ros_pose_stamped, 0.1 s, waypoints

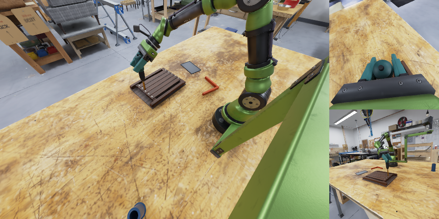R 485 220 212, 23 73 -64, 95 -31 -1, 41. Camera 32 450 536, 41 -40 -82, -69 -72 0
pose: {position: {x: 0.4851, y: 0.2199, z: 0.2117}, orientation: {x: -0.734, y: -0.532, z: -0.338, w: 0.253}}
gripper: {position: 0.0414}

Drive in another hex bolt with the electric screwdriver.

pose: {position: {x: 0.4903, y: 0.2197, z: 0.2147}, orientation: {x: -0.734, y: -0.532, z: -0.338, w: 0.253}}
gripper: {position: 0.0316}
